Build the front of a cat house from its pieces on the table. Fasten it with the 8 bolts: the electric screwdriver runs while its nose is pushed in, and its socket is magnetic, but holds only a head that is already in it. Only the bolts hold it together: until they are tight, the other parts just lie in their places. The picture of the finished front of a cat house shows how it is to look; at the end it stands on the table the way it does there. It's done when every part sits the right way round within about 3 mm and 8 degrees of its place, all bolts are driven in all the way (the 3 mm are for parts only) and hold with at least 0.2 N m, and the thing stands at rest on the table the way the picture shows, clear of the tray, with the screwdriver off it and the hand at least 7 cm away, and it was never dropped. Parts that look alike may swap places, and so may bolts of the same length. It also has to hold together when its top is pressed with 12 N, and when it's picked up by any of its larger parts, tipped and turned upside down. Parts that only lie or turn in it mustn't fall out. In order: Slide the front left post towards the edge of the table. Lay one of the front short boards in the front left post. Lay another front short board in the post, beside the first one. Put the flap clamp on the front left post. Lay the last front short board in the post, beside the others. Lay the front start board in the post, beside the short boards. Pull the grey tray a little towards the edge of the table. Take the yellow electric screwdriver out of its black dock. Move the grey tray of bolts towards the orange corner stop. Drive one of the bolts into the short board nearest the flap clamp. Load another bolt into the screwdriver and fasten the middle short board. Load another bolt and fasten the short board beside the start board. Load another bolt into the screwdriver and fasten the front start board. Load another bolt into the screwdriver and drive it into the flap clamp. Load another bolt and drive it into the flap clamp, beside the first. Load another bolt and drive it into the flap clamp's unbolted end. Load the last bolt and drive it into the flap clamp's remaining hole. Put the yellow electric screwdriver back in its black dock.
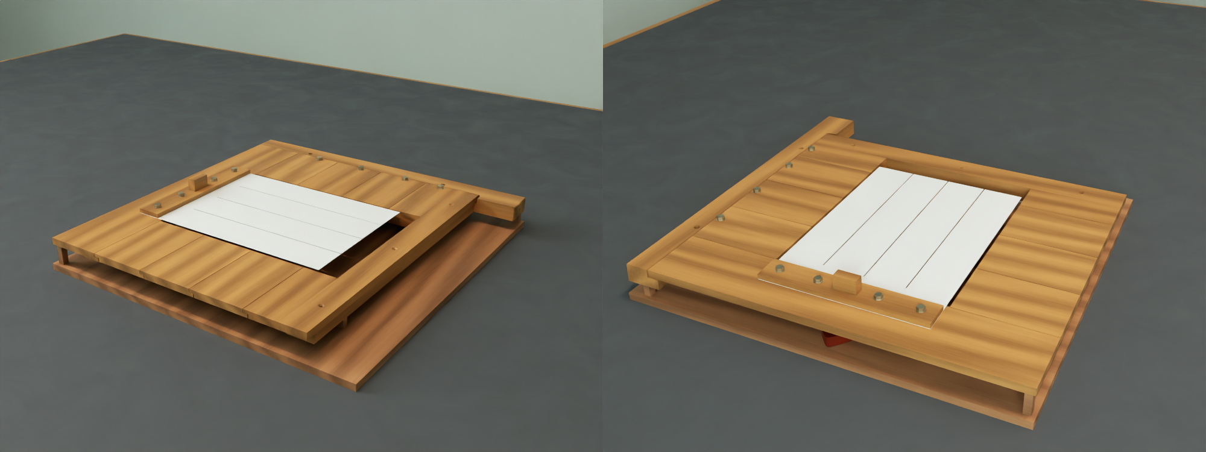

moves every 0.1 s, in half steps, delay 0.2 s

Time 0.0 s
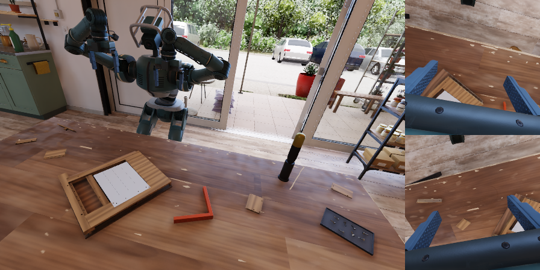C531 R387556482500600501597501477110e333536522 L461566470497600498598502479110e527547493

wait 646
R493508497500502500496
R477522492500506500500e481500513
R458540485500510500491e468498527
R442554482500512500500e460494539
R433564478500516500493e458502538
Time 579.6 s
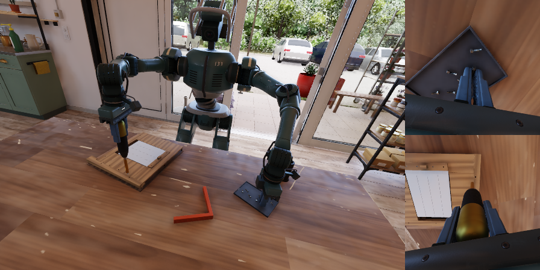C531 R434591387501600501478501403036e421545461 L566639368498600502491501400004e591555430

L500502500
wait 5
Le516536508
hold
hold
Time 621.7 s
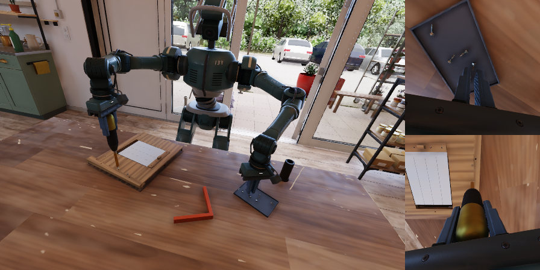C531 R423589393501600500477501403036e410543468 L558634376501600502402501482004e599559433

R500502500 L501514503500496500500
R500502500 L503506495
R502502501 L502502490
R500502500
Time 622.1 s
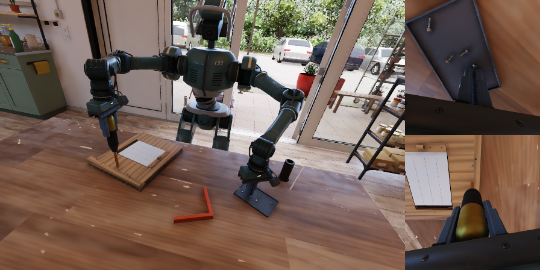C531 R423590393501600500477501403036e410544468 L558638377501600502403501477003e598561433

R500502500 L501500498500500500506
hold
hold
hold
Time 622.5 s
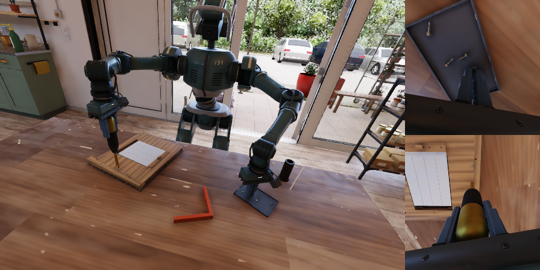C531 R423591393501600500477501403036e410544468 L558638375500600502403501477008e597561433

hold
L501500503
L500500504
L500502504
L499504502
hold
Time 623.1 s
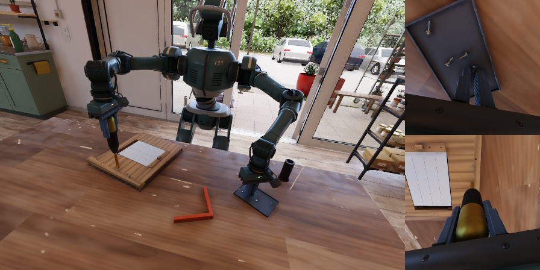C531 R423591393501600500477501403036e410544468 L558638376500600502403501477009e598561433

L500502500500500500503
L500500500500500500503
L500500500500500500503
L500500500500500500495
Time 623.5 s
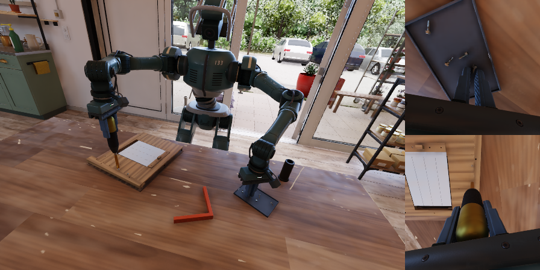C531 R423591393501600500477501403036e410544468 L558639376501600502403501477012e598561433

hold
hold
hold
L501500498
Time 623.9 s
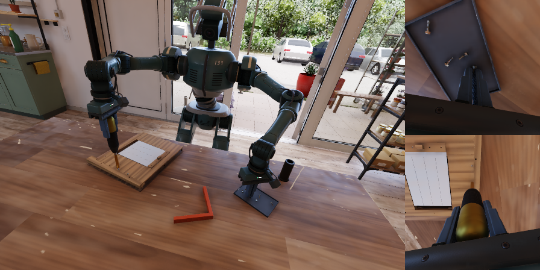C531 R423591393501600500477501403036e410544468 L558639376501600503403501477004e597561433

L503502495
L503504495
L501504498
hold
L500502500500500500495
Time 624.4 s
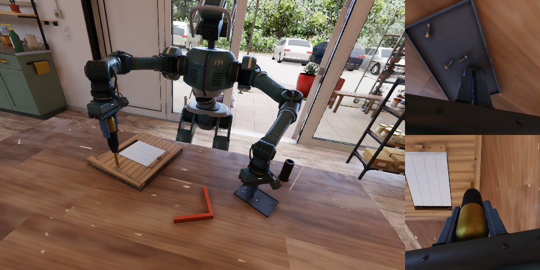C531 R423591393501600500477501403036e410544468 L559639375501600503403501477004e597562433

hold
hold
hold
R500498500
